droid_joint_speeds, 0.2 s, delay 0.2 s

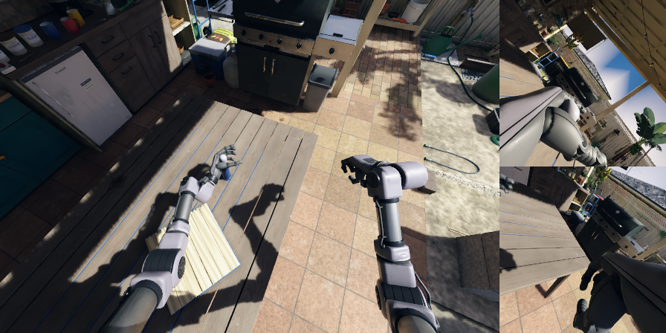R joints 17 27 105 31 -83 -2, 547 -385 988, 0 0 -100, 98 18 0, 5, tips 15 32 108, 22 61 109, 5 44 74, -11 41 66, -27 37 59. L joints 29 2 48 122 -40 -32, 673 63 940, 34 -93 12, -94 -34 -7, 69, tips 22 -4 127, 25 -92 128, 5 -84 125, -13 -69 120, -29 -50 103. Torso joints 596. Base. Head 0 60. Camera 227 0 1613, 50 0 -87, 0 -100 0

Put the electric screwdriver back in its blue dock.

[0.00, 0.00, 0.00, 0.00, 0.00, 0.00, 0.94, 0.000, 0.000, 0.000, 0.000, 0.000, 0.000, 0.000, 0.000, 0.000, 0.000, 0.000, 0.000, 0.000, 0.000, 0.000, 0.00, 0.00, 0.00, 0.00, 0.00, 0.00, 0.00, -0.001, 0.006, -0.001, -0.001, -0.008, -0.003, 0.000, -0.029, 0.001, -0.001, -0.013, -0.003, -0.003, -0.023, -0.013, 0.000, 0.000, 0.000, 0.00, 0.00, 0.00]
